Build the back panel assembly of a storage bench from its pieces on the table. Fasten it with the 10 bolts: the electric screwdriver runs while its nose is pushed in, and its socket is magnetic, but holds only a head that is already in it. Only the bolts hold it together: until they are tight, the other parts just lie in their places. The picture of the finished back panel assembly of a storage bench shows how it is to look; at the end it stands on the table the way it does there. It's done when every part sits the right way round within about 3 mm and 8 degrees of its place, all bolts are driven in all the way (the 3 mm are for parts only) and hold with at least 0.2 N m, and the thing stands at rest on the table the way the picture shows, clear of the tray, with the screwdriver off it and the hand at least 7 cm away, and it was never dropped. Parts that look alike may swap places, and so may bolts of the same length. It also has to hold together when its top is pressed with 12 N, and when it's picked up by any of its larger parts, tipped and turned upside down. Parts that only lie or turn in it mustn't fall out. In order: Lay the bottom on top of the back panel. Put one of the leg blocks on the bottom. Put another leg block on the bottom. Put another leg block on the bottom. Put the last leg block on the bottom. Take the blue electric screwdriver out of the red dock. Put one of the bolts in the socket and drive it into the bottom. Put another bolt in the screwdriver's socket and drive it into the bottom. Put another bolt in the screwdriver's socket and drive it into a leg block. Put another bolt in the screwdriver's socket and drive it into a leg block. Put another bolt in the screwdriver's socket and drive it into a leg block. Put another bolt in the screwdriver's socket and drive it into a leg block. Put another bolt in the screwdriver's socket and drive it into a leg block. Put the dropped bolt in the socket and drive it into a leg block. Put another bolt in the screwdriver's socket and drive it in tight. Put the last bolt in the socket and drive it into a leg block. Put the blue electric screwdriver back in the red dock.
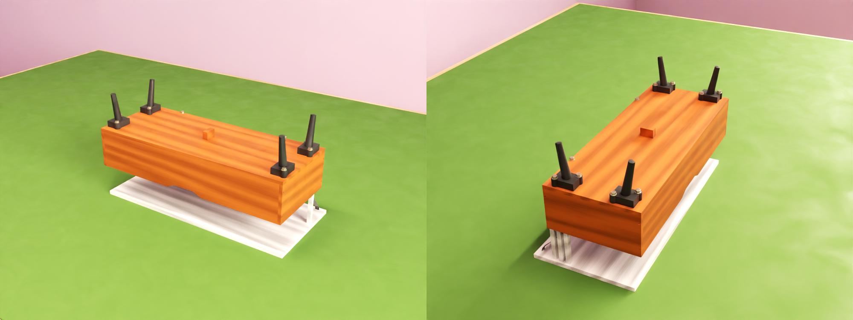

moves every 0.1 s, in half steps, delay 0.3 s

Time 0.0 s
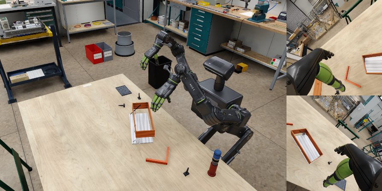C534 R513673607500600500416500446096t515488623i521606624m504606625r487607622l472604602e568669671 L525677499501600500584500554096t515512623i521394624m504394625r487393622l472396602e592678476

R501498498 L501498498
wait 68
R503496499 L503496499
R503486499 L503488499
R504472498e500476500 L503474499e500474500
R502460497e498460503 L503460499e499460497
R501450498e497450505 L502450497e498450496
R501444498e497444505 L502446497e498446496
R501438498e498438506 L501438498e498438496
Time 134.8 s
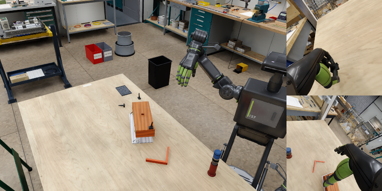C534 R559639501500600500445500416096t515488623i521606624m504606625r487607622l472604602e582634582 L650754399488598514578501563008t517471607i518441609m507455563r490458556l478458551e744674400

L543442489500540500500
L545448488502540499500
L543450489502540499500
L544450486502542499500
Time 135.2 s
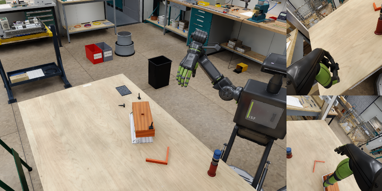C534 R559638501500600500446500416096t515488623i521606624m504606625r487607622l472604602e582634582 L661739400494598517594500535008t517471607i519441609m507455563r490457556l478458551e760668407

L547452484500542500500
L547454481500542500500
L547454481502540499500
L546456482502540499500
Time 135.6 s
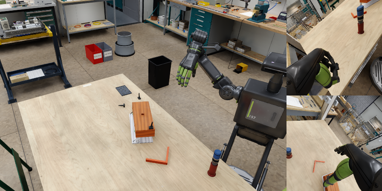C534 R559639501500600500446500416096t515488623i521606624m504606625r487607622l472604602e582635582 L671728397500598519600499505008t517471607i519441609m507455563r490457556l478458551e766669410

L547456481500542500500
L546460480499542498500t500498498
L547462477501542497500
L547464472501542497500
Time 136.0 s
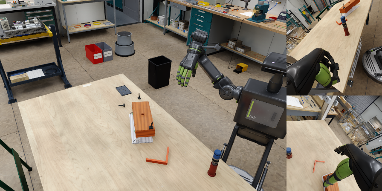C534 R559639501500600500446500416096t515488623i521606624m504606625r487607622l472604602e582635582 L680719393504598519598500478008t517471607i519441609m507455563r490457556l478458551e767669411

L547466470501542497500
L546470468501542497500e470482486
L544474465499542498500
L544480462499540498500e464482485
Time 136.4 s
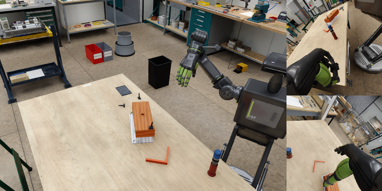C534 R559639501500600500446500416096t515488623i521606624m504606625r487607622l472604602e582634582 L691711388509598516586501449008t517471607i519441609m507455563r490457556l478458551e764668409

L541492457500536496500
L532506451498530497500
L520514454498522497500
L510518467500512496500
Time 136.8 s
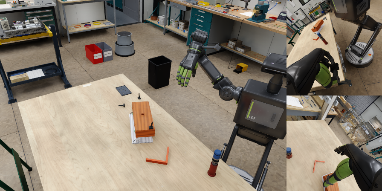C534 R559639501500600500446500416096t515488623i521606624m504606625r487607622l472604602e583635582 L701705381513598513565501424008t517471607i519441609m507455563r490457556l478458551e758665407

L504514481
hold
hold
hold
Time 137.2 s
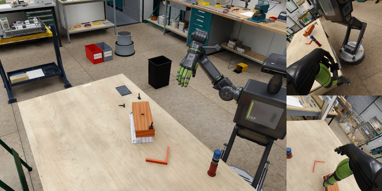C534 R559639501500600500446500416096t515488623i521606624m504606625r487607622l472604602e583635582 L706707371515598510552501415008t517471607i519441609m507455563r490457556l478458551e750665403

hold
hold
hold
hold
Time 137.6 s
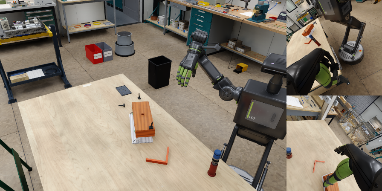C534 R559639501500600500446500416096t515488623i521606624m504606625r487607622l472604602e583635582 L707708370517598510552500414008t517471607i519441609m507455563r490457556l478458551e749665402

hold
B498495499
B496486497
B493476494
B490467492
Lt500498498 B487459490
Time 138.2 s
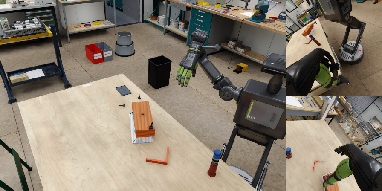C534 R559638502500600500445500416096t515488623i521606624m504606625r487607622l472604602e582635582 L706709370516598510552500414008t517471607i519441609m507455563r490457556l478458551e748665403

B485452488
B483446487
B482443486
B481440485
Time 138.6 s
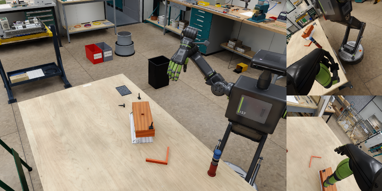C534 R547639518500600500443500418096t515488623i521606624m504606625r487607622l472604602e574635596 L691708383517598509549500413008t517471607i519441609m507455563r490457556l478458551e736665412

B481438485
L500498503 B481438485
B481441485
B482445486
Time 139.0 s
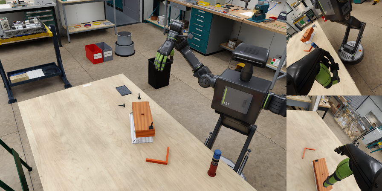C534 R528639549500600500439500421096t515488623i521606624m504606625r487607622l472604602e558635628 L665708407517598509545500411008t517471606i519441609m507455563r490457556l478458551e709665436

B484450488
B486456489
B488463491
B492472493
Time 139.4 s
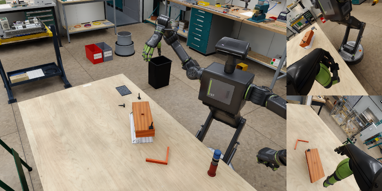C534 R514639574500600500436500423096t515488623i521606624m504606625r487607622l472604602e549635647 L646708426518598508541500409008t517471606i519441609m507455563r490457556l478458551e694665451

B495482496
L503502495501500502500 B497491498
B499495499
B499490498
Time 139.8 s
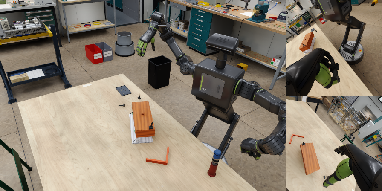C534 R506639590500600500434500425096t515488623i521606624m504606625r487607622l472604602e542635665 L633708439518598507539499408008t517471606i519441609m507455563r490457556l478458551e681665464

B497481495
B495471493
B494462491
B493455490
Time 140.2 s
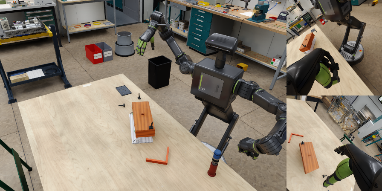C534 R504638593500600501434500425096t515488623i521606624m504606625r487607622l472604602e539635671 L630709441517598508538501408008t517471606i519441609m507455563r490457556l478458551e676665469

B492449489
B491444488
B490442487
B490440486
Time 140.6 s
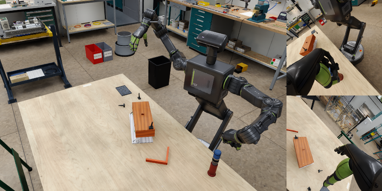C534 R492639611500600500432500427096t515488623i521606624m504606625r487607622l472604602e532635684 L614708456518598507536500407008t517471606i519441609m507455563r490457556l478458551e664665478

B489438486
B490439486
B490442486
B491446487
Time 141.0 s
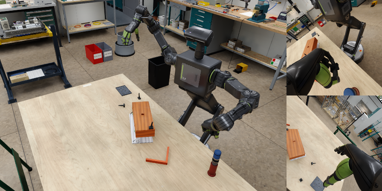C534 R475639640500600500428500430096t515488623i521606624m504606625r487607622l472604602e516635714 L590708480518598506531500405008t517471606i519441609m507455563r490457556l478458551e638665502

B492451489
B493459491
B494466492
B496473494
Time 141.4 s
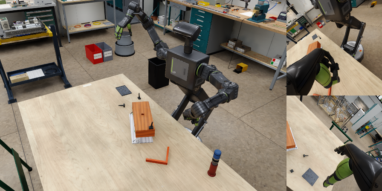C534 R463639664500600500426500433096t515488623i521606624m504606625r487607622l472604602e508635732 L572708499518598505528500404008t517471606i519441609m507455563r490457556l478458551e623665517

Li501507495 B498483496
B499492498
B500495499
Lt500498498 B500489498
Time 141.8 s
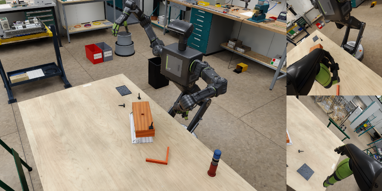C534 R456639678500600500424500435096t515488623i521606624m504606625r487607622l472604602e502635748 L561708511518598505526500403008t517471606i519441609m507455563r490457556l478458551e611665529

B500480496
Li500507496 B499470493
B499461491
B499454490
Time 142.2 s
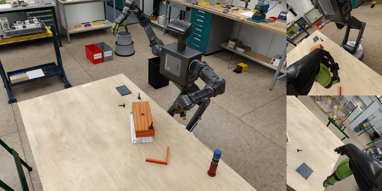C534 R454638681500600501424500435096t515488623i521606624m504606625r487607622l472604602e499635754 L558709514518598506525501403008t517471606i519441608m507455563r490457556l478458551e606665534

B499449489
B499444487
B499441486
B499438486
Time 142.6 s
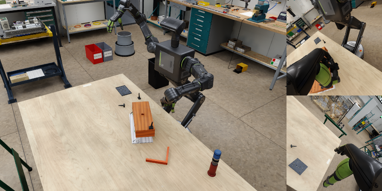C534 R442639700500600500422500437096t515488623i521606624m504606625r487607622l472604602e492635766 L542708529518598504522500403008t518471606i518441608m507455563r490457556l478458551e595665544

B499438486
B499440486
B499442487
B499446488
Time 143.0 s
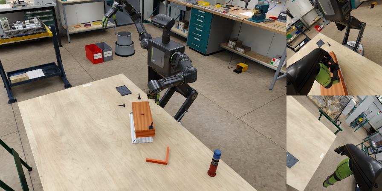C534 R428639725500600500420500441096t515488623i521606624m504606625r487607622l472604602e480635790 L520708551519598504518500402008t518471606i518441608m507455563r490457556l478458551e573665564

B499452489
B499458490
B499466492
B500474495
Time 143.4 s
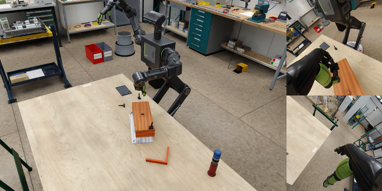C534 R414639751500600500417500444096t515488623i521606624m504606625r487607622l472604602e469635813 L499708573519598503514500401008t518471606i518441608m507455563r490457556l478458551e553665584

B500484497
B500493498
hold
hold
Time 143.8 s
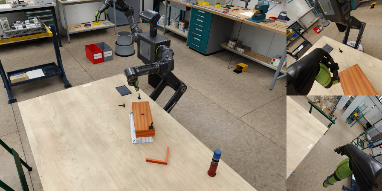C534 R407639766500600500416500446096t515488623i521606624m504606625r487607622l472604602e462635829 L488708586519598502512500401008t518471606i518441608m507455563r490457556l478458551e541665598

hold
Lt499497498
hold
hold
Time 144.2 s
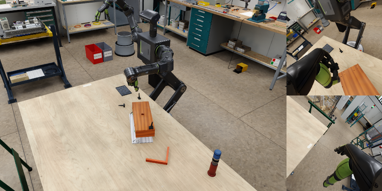C534 R408638765500600500416500446096t515488623i521606624m504606625r487607622l472604602e462635829 L489709585519598503512500401008t518471606i518441608m507455563r490457556l478458551e540665598

hold
Lt499498498
hold
hold
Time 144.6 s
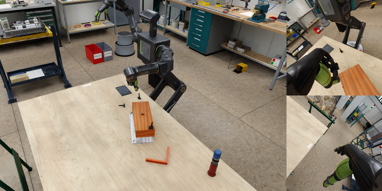C534 R408639766500600500416500446096t515488623i521606624m504606625r487607622l472604602e462635830 L488708586519598502512500401008t517471606i518441608m507455563r490457556l478458551e540665598

hold
hold
hold
E508504
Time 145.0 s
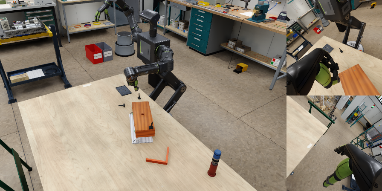C534 R408639766500600500416500446096t515488623i521606624m504606625r487607622l472604602e462635830 L488708586519598502512500401008t517471606i518441608m507455563r490457556l478458551e540665598

E531514
E558526
E576534
E572532
E548521
